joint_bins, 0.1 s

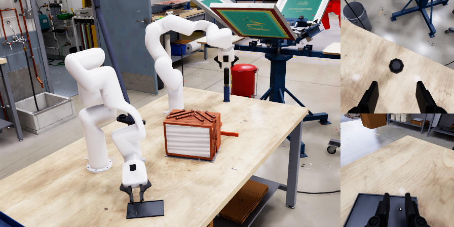R joints -23 6 13 157 -135 48 165, 453 -489 65, 60 -63 -49, -73 -69 -1, 26. L joints -31 -29 -19 142 -43 61 -93, 219 688 270, -22 45 -87, 90 44 0, 62. Camera 1299 -1315 907, -57 73 -39, 80 59 -7

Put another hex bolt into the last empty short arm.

129 133 128 127 128 132 129 75 128 128 128 128 128 128 128 179
